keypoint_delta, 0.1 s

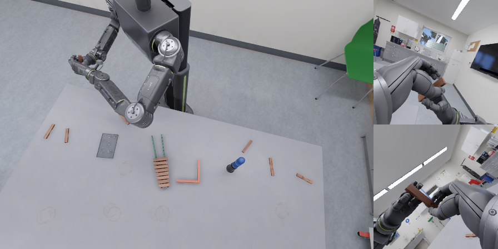R -524 861 695, 31 -28 -91, -91 -35 -21, 12, tips 13 28 103, 20 53 105, 5 53 105, -8 36 47, -18 35 43. L -508 801 704, -31 29 90, 91 35 21, 26, tips 12 -18 105, 20 -56 106, 6 -57 105, -8 -35 50, -18 -34 45. Base. Camera 1137, 5 92 40, 100 -5 0

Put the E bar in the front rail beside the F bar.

R500500500489496497511504502t500510497i498494498m500495498r500500500l501499501 L500500500496498498505501500t500499500i500497500m500498500r500501504l501500504
